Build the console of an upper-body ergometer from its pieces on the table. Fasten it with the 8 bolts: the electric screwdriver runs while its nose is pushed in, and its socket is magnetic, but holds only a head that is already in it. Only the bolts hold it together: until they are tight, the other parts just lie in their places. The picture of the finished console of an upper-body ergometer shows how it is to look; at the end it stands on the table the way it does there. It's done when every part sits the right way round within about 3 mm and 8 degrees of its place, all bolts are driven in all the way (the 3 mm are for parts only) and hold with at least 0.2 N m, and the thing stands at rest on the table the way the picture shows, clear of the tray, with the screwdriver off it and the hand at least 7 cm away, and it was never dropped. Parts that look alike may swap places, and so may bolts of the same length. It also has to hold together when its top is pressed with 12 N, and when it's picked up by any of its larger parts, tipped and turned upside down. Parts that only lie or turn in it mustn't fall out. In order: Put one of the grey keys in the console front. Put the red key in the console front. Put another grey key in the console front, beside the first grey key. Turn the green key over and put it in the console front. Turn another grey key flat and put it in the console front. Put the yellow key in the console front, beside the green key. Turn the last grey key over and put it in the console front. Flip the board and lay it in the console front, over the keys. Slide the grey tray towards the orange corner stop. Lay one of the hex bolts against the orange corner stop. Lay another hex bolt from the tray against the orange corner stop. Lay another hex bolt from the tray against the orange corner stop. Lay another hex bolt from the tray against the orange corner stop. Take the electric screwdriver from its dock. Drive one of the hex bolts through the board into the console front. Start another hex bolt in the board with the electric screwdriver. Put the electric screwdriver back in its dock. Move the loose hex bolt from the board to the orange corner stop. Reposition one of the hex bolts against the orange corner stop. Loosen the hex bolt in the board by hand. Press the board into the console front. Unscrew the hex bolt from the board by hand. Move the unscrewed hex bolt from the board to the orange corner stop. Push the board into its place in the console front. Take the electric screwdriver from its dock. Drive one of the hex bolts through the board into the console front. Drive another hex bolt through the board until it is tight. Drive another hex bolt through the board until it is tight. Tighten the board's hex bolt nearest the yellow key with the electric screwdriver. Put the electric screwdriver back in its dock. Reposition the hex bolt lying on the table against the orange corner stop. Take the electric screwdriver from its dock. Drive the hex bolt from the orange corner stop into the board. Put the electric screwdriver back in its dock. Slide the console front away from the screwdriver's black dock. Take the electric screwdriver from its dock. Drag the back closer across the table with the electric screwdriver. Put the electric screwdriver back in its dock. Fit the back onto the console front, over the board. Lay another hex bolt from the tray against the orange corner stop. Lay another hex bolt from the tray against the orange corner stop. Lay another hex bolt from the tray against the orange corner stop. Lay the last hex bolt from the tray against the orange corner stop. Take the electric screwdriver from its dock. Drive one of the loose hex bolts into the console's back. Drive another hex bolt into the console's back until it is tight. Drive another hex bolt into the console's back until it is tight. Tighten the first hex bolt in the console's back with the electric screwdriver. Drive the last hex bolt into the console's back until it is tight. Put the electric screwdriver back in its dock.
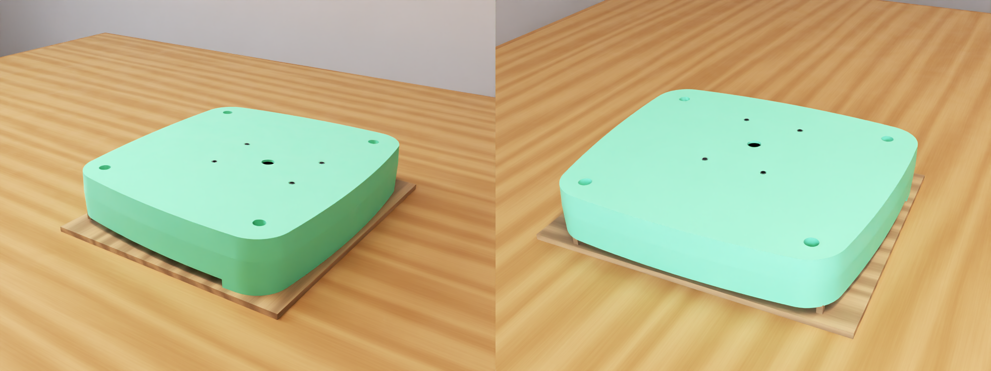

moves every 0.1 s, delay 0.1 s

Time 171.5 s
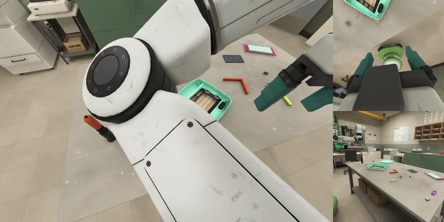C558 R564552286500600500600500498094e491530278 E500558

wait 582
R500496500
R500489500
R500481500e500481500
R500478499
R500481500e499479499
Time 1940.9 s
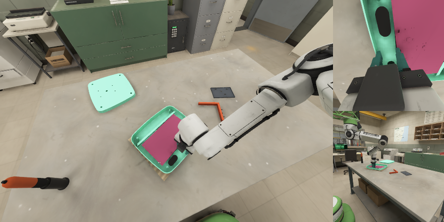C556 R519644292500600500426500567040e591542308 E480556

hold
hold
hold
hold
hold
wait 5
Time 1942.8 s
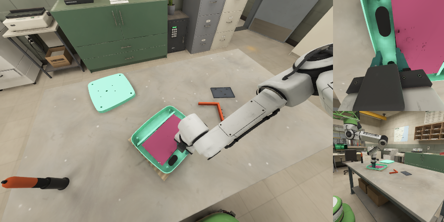C556 R519644292500600500426500567040e592542308 E480556

hold
hold
hold
hold
hold
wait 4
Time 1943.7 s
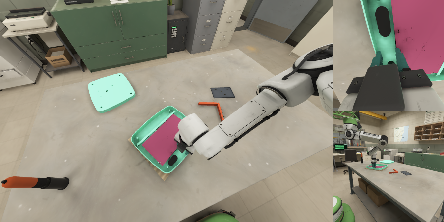C556 R519644292500600500426500567040e592542308 E480556

hold
hold
hold
hold
hold
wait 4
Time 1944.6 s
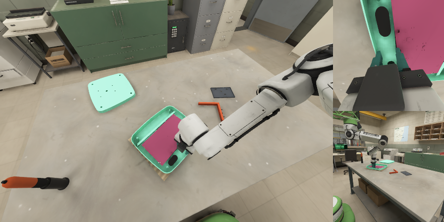C556 R519644292500600500426500567040e592542308 E480556

hold
hold
hold
hold
hold
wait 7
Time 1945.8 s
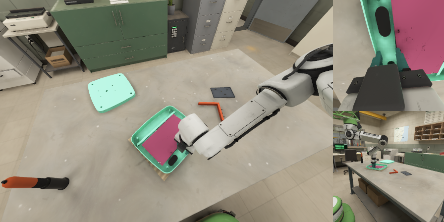C556 R519644292500600500426500567040e592542308 E480556

hold
hold
hold
hold
hold
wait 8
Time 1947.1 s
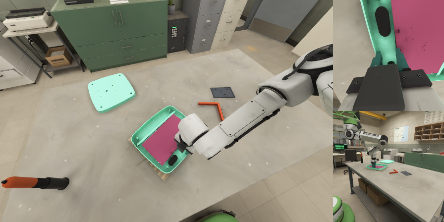C556 R519644292500600500426500567040e592542308 E480556

hold
hold
hold
hold
hold
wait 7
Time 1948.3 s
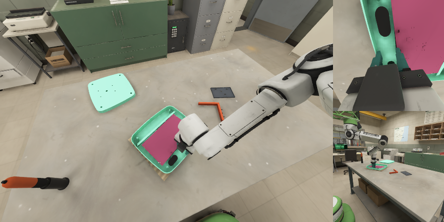C556 R519644292500600500426500568040e592542308 E480556

hold
hold
hold
hold
hold
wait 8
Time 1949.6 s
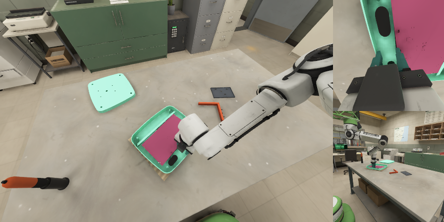C556 R519644292500600500426500568040e592542308 E480556

hold
hold
hold
hold
hold
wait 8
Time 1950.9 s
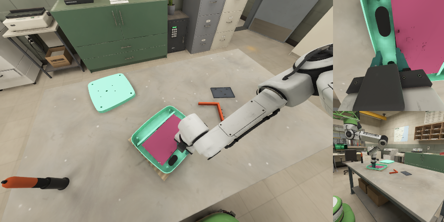C556 R519644292500600500426500568040e592542308 E480556

hold
hold
hold
hold
hold
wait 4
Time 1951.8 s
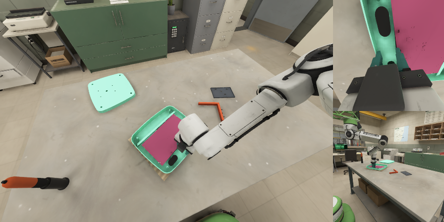C556 R519644292500600500426500568040e592542308 E480556

hold
hold
hold
hold
hold
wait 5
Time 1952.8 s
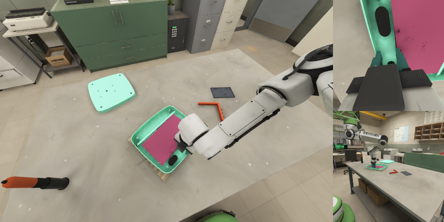C556 R519644292500600500426500568040e592542308 E480556

hold
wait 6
R500500500500501500490
hold
hold
hold
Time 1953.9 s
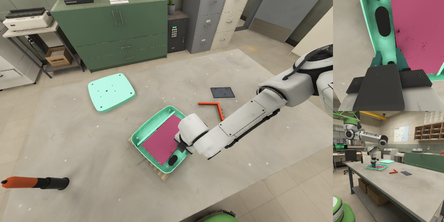C556 R519644292499600500426500568040e592542308 E480556

hold
hold
hold
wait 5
R500499500
R500494500
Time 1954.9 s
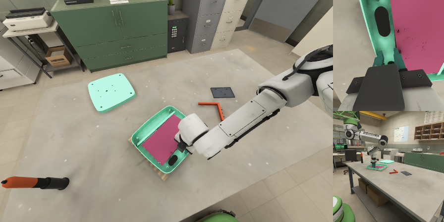C556 R519644292500600500427500568030e592543308 E480556

R500488500
R501486500
R501487500
R501491500
hold
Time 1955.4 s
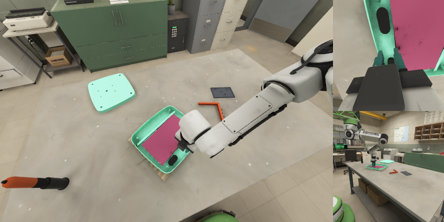C556 R519638292499600500427500568030e593539308 E480556

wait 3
R500500500500500500540
R499500500500501500540
R499499500500501500540
R499499500500501500540
R500499500500501500539
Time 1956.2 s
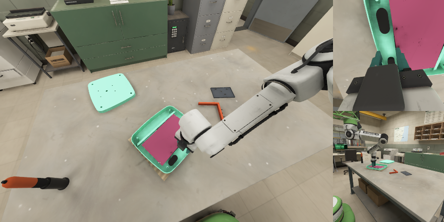C556 R519638292499600500428500569051e593538308 E480556

R500500500
hold
hold
hold
hold
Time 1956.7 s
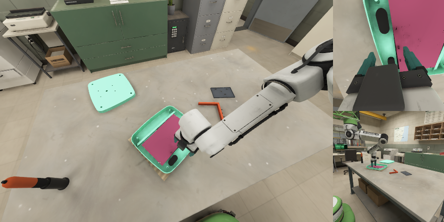C556 R519638292499600500428500570081e593538308 E480556

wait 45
R500500500500499500503
R499505500
R499510500501499499500
R499512499
R500510499500500500503
R501506500500500500495
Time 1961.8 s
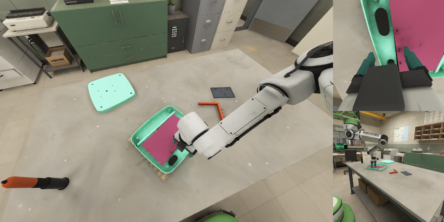C556 R519642292500600500427500569084e591541309 E480556

hold
R500500500
R500500500500500500505
hold
hold
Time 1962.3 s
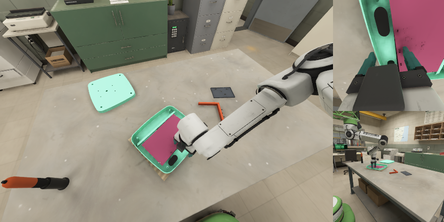C556 R519643292500600500427500569079e591542308 E480556

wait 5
R500501499
R500503499
R499504500
R499503500
R500503500
R500500500
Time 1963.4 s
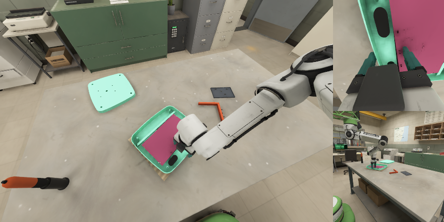C556 R518644292500600501427500569079e591543308 E480556

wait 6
R500499500
hold
hold
R500499500
hold
hold
hold
R500500499500500500489
hold
hold
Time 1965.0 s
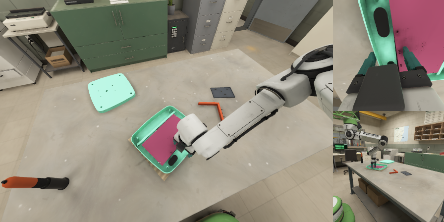C556 R518644292500600500427500569079e591543308 E480556

hold
hold
hold
hold
hold
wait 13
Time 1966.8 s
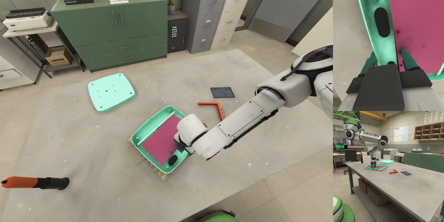C556 R518644292500600500427500569068e591543308 E480556

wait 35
R500499501500500500503
hold
hold
hold
R500499500500500500496
hold
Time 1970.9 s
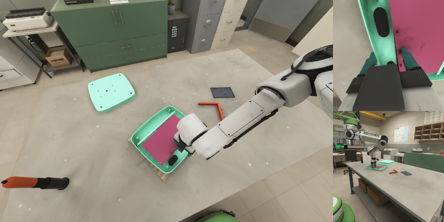C556 R518644292500600500427500569071e591543308 E480556

hold
hold
hold
hold
hold
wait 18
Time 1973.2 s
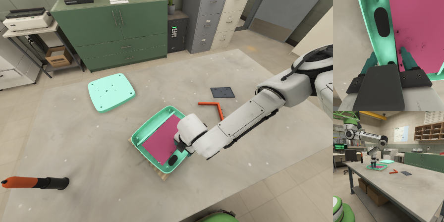C556 R519644292500600500427500569068e591543308 E480556

hold
hold
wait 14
R500500500500500500496
R500500500500500500506
hold
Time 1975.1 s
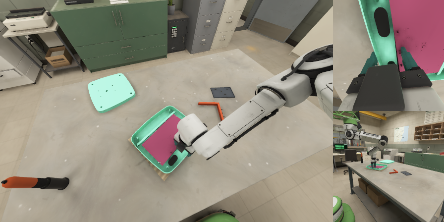C556 R519644292500600500427500569068e591543308 E480556

hold
hold
R500500500500499500500
hold
hold
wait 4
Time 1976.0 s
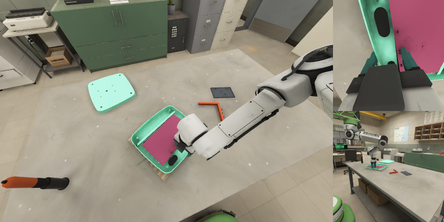C556 R519644292500600500428500569067e591543308 E480556

hold
hold
hold
hold
hold
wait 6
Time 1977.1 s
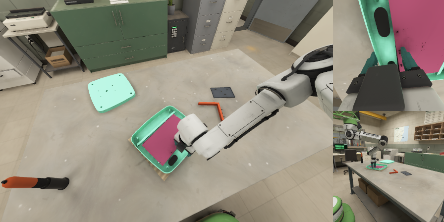C556 R519644292500600500428500569067e591543308 E480556

hold
R499500500500499500514
R499500500500499500511
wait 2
R500500500
hold
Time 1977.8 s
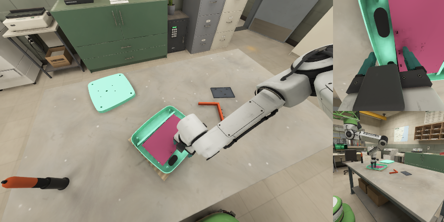C556 R518644292500600500427500568078e591543308 E480556

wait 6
R500499500
R500494500
R500488500
R501486499
R501488499
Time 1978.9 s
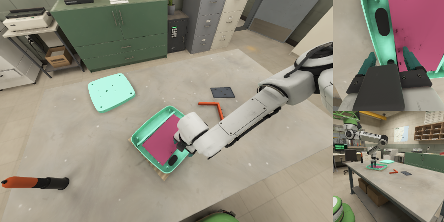C556 R519640292500600500427500568078e592540309 E480556

R500493499
hold
hold
hold
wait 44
R498500500500505500460
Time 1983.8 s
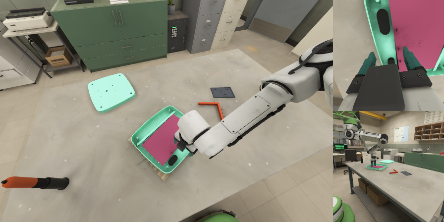C556 R519638292500600500427500568078e592539309 E480556

R494500501500513500460
R490500502500522501460
R487499502500529501500
R486499501500534500460
R485499500500535500460
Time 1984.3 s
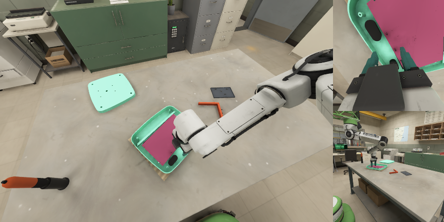C556 R514638292500600500455500589060e592545308 E480556

R485499499500536500467e495523496
R487499498500536500500
R488499497500536500500
R489499495500536500500
R490498494500535500500
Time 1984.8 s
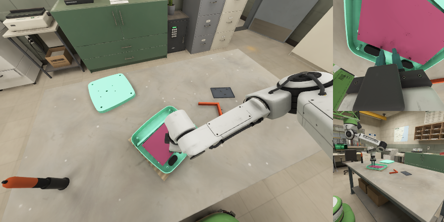C556 R507638291500600500525500597022e590561304 E480556

R491498493501534500500
R492499493501530500500e496521492
R494499494500523500500
R497499497500514500500
hold
